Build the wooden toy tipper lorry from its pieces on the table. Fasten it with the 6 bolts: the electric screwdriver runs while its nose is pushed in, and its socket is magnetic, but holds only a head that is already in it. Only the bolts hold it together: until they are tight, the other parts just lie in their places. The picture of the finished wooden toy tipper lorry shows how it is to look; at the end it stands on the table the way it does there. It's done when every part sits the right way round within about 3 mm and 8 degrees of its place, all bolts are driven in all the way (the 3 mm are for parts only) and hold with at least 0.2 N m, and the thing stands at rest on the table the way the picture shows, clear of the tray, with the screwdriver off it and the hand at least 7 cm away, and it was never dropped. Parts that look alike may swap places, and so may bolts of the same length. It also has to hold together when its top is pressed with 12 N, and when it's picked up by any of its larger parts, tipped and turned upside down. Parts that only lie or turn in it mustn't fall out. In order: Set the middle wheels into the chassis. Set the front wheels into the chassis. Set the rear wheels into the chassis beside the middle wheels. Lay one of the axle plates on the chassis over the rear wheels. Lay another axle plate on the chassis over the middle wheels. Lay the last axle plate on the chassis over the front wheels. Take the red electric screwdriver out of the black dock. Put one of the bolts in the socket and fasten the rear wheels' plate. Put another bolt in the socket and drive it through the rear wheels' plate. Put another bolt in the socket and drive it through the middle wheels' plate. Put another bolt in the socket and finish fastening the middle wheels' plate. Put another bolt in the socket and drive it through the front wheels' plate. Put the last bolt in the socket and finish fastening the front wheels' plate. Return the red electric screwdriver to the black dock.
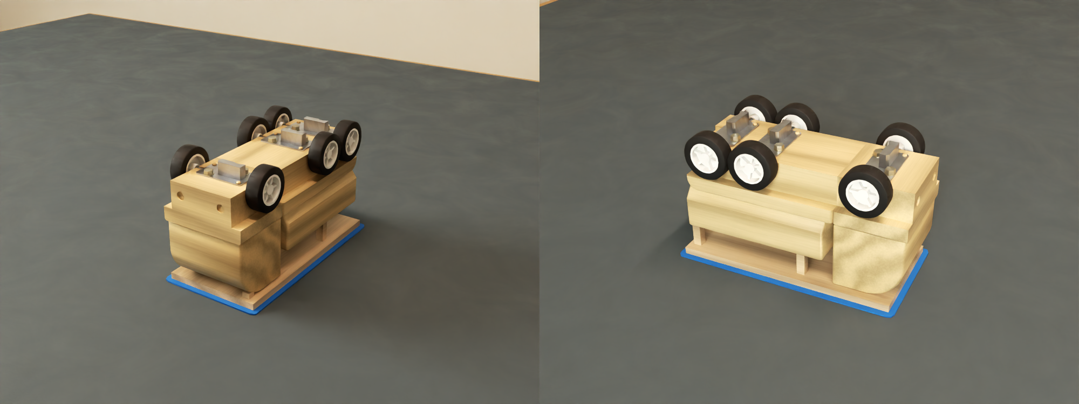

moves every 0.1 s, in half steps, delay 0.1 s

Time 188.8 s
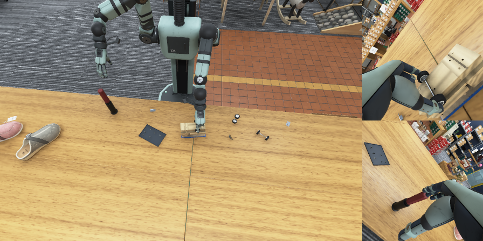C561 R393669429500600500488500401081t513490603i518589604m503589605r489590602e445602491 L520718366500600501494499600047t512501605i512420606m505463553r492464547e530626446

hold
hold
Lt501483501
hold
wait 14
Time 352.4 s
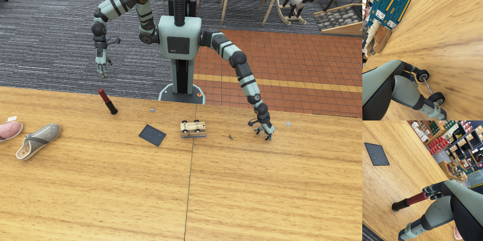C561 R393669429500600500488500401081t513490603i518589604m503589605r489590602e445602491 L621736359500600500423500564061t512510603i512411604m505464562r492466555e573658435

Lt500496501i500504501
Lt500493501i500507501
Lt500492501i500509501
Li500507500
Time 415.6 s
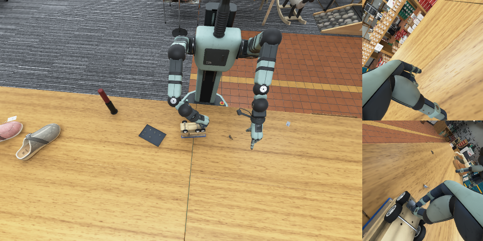C561 R527718366504600498600496499000t513531604i514545605m505537555r491536548e491636421 L586704338500600500494500600061t512511603i513411604m505463562r492466555e596618423

Rt500499500
Rt501498500i500501500
Rt501495500i500504500
Rt500494500i499509500m500500502r500499503
Ri499508500m500498504r500498505
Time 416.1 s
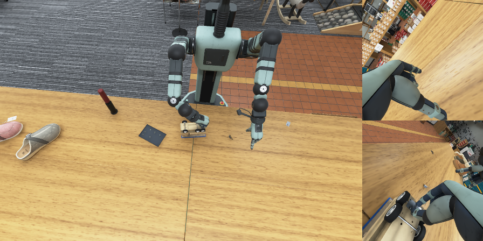C561 R527717366504600498600496499002t514528604i514548605m505537554r491536548e491635421 L586704338500600500494500600061t512511603i513411604m505463562r492466555e596618423

Rm500499506r500498505
Rm500500504r500499504
Rt499500500m500501503
Rm500500502r500500502
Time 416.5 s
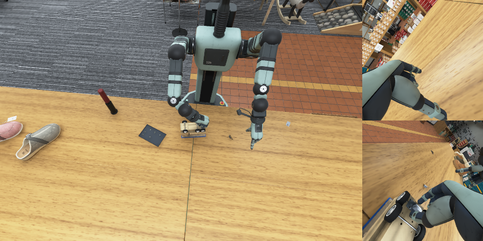C561 R527717366504600498600496499009t513524604i513556605m505536560r491534554e491635421 L586704338500600500494500600061t512511603i513411604m505463562r492466555e596618423

Rm500500502
hold
Rm500501501
R501498502
R501488502
R500478503
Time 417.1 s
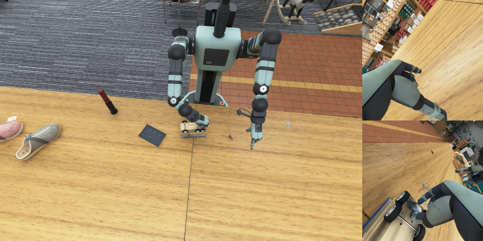C561 R527717366504600498600496499010t513524604i513556605m505537562r491534555e491635421 L586704338500600500494500600061t512511603i513411604m505463562r492466555e596618423

R500472503
R500474503
R500482503
hold
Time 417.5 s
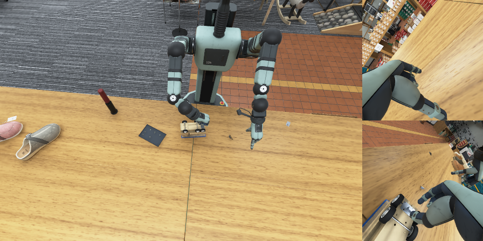C561 R527712366504600498600496499010t513524604i513556605m505537562r491534555e491633423 L586704338500600500494500600061t512511603i513411604m505463562r492466555e596618423

hold
hold
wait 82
L511502507500508500500t500497501i500503501
L530506517500522500500t500493501i499507501
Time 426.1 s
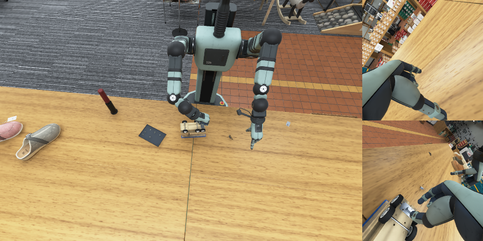C561 R527712366504600498600496499010t513524604i513556605m505537562r491534555e491633423 L586704338500600500495500600061t512510603i513411604m505463562r492466555e596618423

L550510526500538500500t500491501i500509501
R503498503 L565516535500548500500t500490500i500510500
L570518538500554500500t500490500i500510500
L573520539500556500500t500489500i500510500
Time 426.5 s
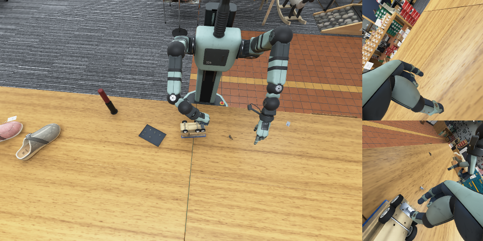C561 R527712366504600498600496499010t513524604i513556605m505537562r491534555e491633423 L597707344501600500524500597044t513499604i513423605m505463562r492466555e608616424

L573520539500556500500t500489500i500510500
L571518540500556500500t500489500i500511500
L570518538500556500500t500490500i500511500
L572518537500556500500t500491500i500511500
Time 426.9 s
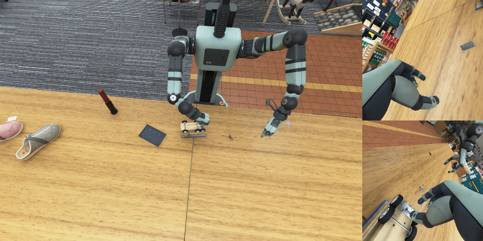C561 R527712366504600498600496499010t513524604i513556605m505537562r491534555e491633423 L613712352500600500561500579024t513486605i513436605m505463562r492466555e625619425

L573520539500556500500t500491500i500510500
L573518539500556500500t500492500i500505500
L573518539502558499500t500496500i500503500
L573520539502558499500
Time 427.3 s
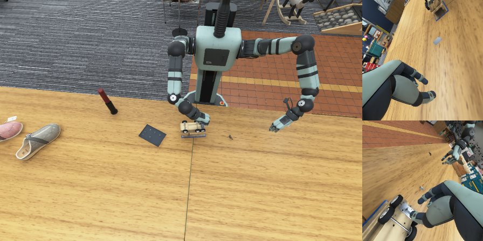C561 R527712366504600498600496499010t513524604i513556605m505537562r491534555e491633423 L628716360500600500588500547009t513476605i513446605m505463562r492466555e638627425

L570520536500556500500t501492498i502510498m500500499r500500499
L570518536500556500500t502483494i503519493m500500497r500500498
L569518537500556500500t502479492i504521491r500500497
L570518538502554499500t499505502i499491503m500500501r500500501
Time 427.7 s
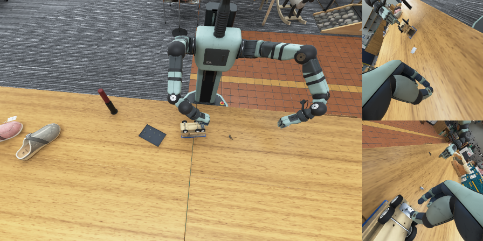C561 R527712366504600498600496499010t513524604i513556605m505537562r491534555e491633423 L644720367500600500600500506000t514467602i515458602m505463560r492466554e648640424

L570518538502554499500i498489503
L568518540500556500500
L567520538500552500500
L560520536502548499500
